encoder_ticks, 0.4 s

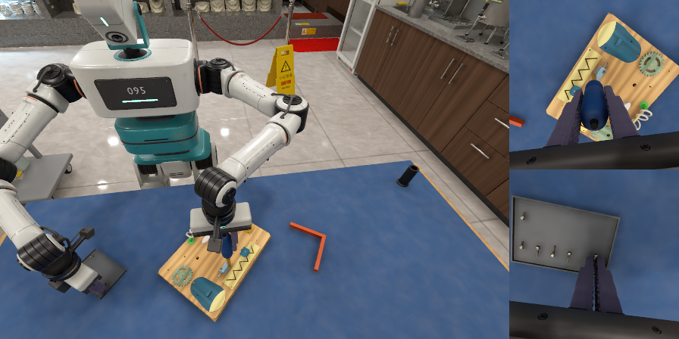R joints 69 29 -82 74 -108 83 -101, 536 -173 16, 1 0 -100, 55 83 1, 4. L joints 92 38 -91 83 -88 91 47, 530 215 175, 0 1 -100, 2 -100 -1, 32. Torso joints 353. Base. Camera 801 238 768, -67 12 -73, 15 99 2
2828,2374,1119,2895,824,2987,899,4,3099,2476,1016,2996,1042,3087,2580,32,353,0,0,2048

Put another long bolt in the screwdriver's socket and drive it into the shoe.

2826,2376,1117,2907,822,2989,909,7,3095,2478,1014,2998,1039,3081,2579,23,353,0,0,2048
